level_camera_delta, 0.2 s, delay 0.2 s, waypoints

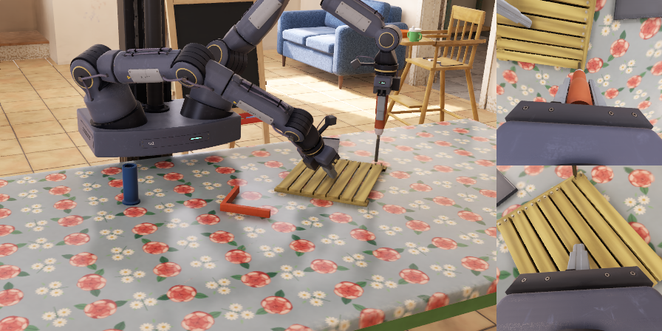R 254 655 1670, 51 76 41, 62 0 -78, 0. L 403 510 1785, 0 100 0, 32 0 95, 34. Base. Camera 1446, 1 36 93, 100 -2 0

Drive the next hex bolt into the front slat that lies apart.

R498505501498499501500 L501510499501501500466 B500500500
